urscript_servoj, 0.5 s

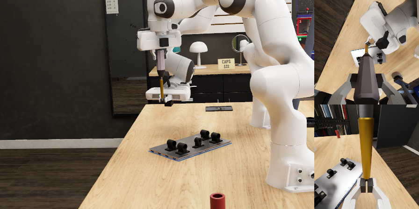R joints 28 16 -24 143 106 80 23, 519 -159 175, 24 96 -18, 97 -24 0, 3. L joints 65 26 -22 80 10 76 -12, 523 -148 369, 0 -1 -100, -81 -58 0, 33. Camera 285 1829 600, 13 -97 -22, -99 -12 -5
servoj([0.4868, 0.2868, -0.4230, 2.5026, 1.8437, 1.3888, 0.4019]) # right
rq_move(246) # right
servoj([1.1326, 0.4472, -0.3908, 1.3917, 0.1777, 1.3280, -0.2175]) # left
rq_move(150) # left

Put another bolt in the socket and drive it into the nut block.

rq_move(255) # right
servoj([1.1522, 0.4489, -0.4148, 1.3949, 0.1859, 1.3254, 0.0205]) # left
rq_move(183) # left
